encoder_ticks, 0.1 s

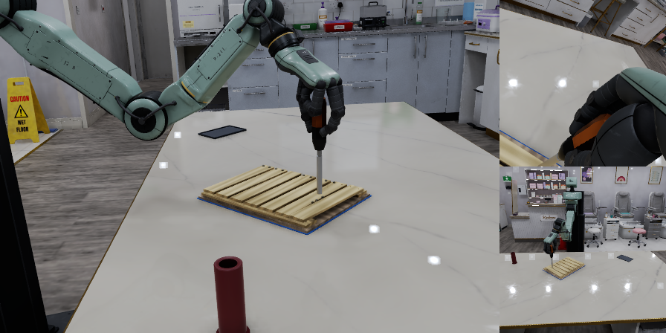R joints -5 45 90 -21 -103 25, 775 -1 195, 0 0 -100, 85 -52 0, 19, tips 21 38 148, 31 75 150, 8 77 149, -13 51 67. Torso joints 517. Base. Camera 870 -999 445, -23 92 -32, 97 22 -5
1995,2557,3077,1803,880,2332,19,21,38,148,31,75,150,8,77,149,-13,51,67,517,0,0,2048

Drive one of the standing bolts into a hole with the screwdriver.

1994,2549,3078,1806,887,2337,5,26,76,132,28,55,142,7,59,141,-13,51,67,517,0,0,2048
